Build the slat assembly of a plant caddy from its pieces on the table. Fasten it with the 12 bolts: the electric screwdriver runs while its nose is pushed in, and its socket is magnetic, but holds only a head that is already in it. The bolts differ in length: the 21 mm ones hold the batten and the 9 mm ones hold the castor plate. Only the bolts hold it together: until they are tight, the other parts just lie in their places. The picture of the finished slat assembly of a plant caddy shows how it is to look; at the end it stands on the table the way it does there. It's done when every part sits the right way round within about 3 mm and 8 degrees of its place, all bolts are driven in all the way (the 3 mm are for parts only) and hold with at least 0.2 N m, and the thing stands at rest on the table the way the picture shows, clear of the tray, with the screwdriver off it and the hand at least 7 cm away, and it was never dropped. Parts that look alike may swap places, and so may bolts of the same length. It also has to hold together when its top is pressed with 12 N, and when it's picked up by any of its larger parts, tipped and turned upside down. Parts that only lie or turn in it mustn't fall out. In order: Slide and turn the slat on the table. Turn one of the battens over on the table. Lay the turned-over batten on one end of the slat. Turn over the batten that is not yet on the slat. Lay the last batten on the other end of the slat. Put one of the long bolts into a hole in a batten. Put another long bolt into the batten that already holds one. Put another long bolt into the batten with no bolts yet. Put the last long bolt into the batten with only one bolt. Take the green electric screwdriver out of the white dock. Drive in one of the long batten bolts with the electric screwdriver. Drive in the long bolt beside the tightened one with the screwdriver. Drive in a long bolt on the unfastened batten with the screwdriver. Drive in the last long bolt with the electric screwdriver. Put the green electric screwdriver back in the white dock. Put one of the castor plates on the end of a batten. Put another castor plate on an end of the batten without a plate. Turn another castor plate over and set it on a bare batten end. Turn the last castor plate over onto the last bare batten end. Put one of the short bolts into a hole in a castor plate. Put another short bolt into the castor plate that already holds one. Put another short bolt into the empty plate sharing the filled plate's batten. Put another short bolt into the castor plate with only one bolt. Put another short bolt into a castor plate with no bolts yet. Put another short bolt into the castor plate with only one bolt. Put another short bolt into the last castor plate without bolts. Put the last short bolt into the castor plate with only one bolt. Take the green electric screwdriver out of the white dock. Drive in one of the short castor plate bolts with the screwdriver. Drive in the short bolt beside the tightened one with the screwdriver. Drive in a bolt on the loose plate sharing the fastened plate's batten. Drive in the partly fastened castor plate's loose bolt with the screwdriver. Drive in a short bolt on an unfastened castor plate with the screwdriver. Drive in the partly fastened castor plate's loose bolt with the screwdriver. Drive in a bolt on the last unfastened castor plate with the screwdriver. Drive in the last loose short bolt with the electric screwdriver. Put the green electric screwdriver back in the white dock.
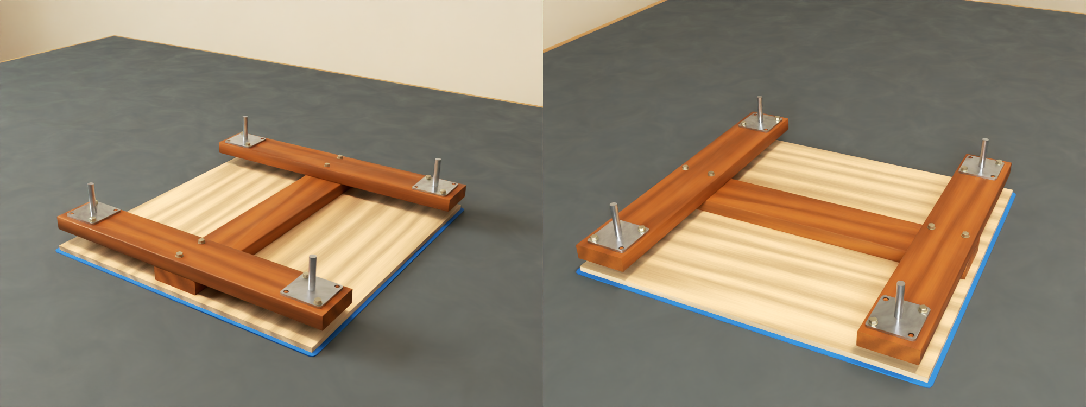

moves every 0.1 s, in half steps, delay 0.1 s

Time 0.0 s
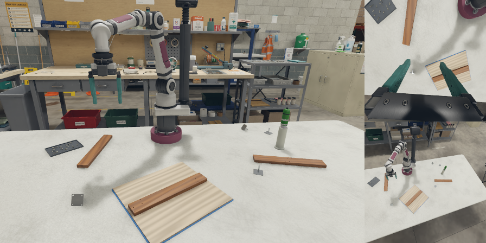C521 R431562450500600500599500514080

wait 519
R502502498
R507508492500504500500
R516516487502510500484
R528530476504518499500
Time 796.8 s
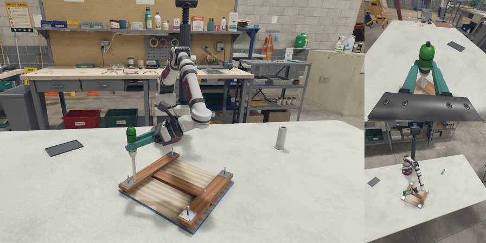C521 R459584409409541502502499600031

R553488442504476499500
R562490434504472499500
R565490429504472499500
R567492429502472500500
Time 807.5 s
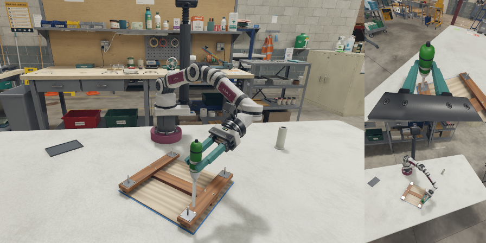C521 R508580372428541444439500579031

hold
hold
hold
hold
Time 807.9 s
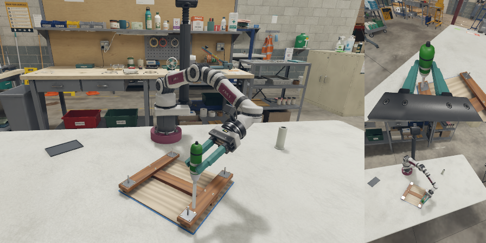C521 R509581372428541444439500579031

hold
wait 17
R500500500
R502504502
R505510503
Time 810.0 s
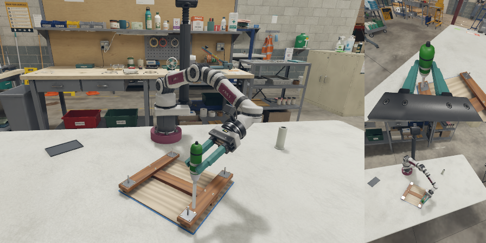C521 R509581372428541444439500579031

R505514503
R503516504
R502514502
R502510502
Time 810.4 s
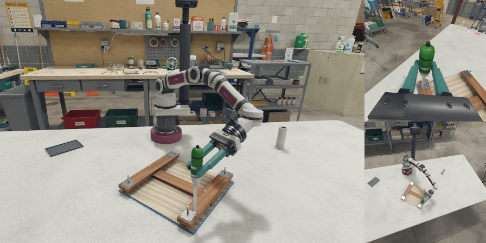C521 R509584373428541444439500579031

R500508502
R500506500
R500506500
R500508500
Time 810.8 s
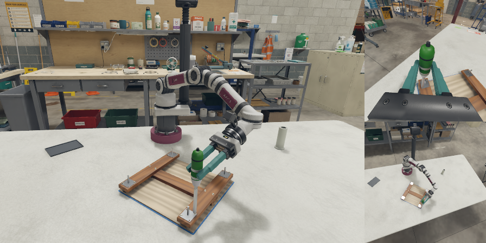C521 R509586373428541444439500579031

R500508500
R500510502
hold
hold
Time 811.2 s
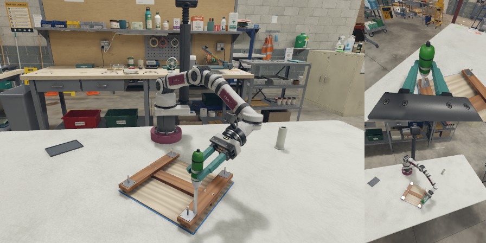C521 R510587373427540444439500579031

R498506500
hold
R500506500
R500508500
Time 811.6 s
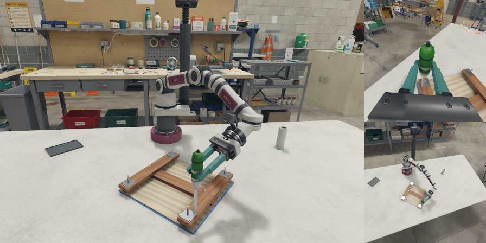C521 R510587373427540444439500579031

hold
hold
hold
hold
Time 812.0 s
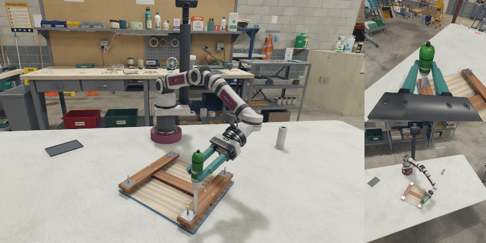C521 R510587373427540444439500579031

hold
R498508498
hold
R500506500
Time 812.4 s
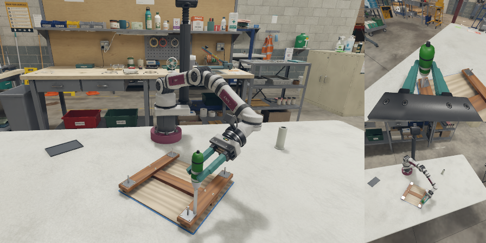C521 R510588373428541444439499579031

hold
hold
hold
hold
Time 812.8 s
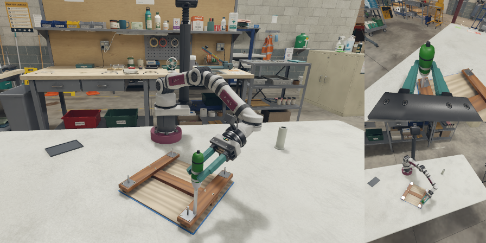C521 R510588373427540444439499579031

hold
hold
hold
hold
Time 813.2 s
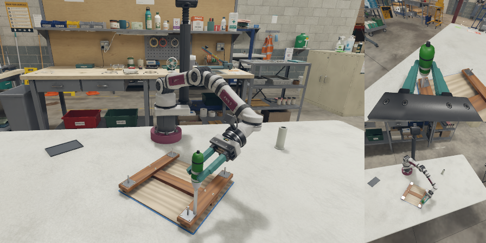C521 R510588373427540444439499579031

hold
hold
hold
hold
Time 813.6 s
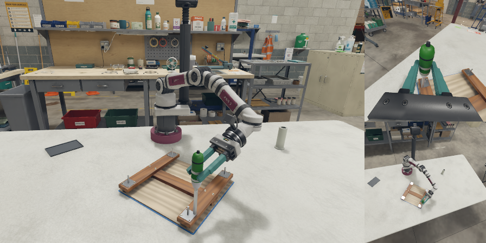C521 R510588373427540444439499579031

hold
hold
hold
R498506500
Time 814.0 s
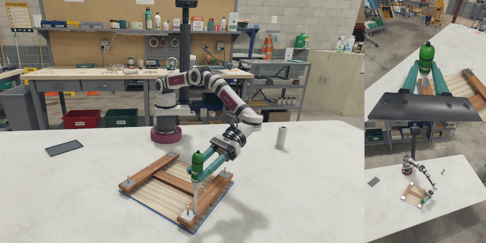C521 R510588373427540444439499579031

hold
hold
R500506500
hold
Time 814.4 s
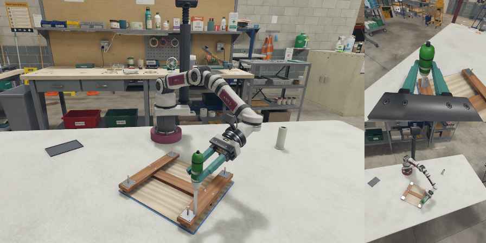C521 R510588373428541444439500579031

hold
R498506500
hold
R500506500
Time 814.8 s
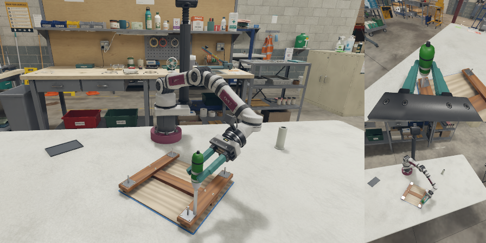C521 R510588373428540444439500579031

hold
hold
hold
hold
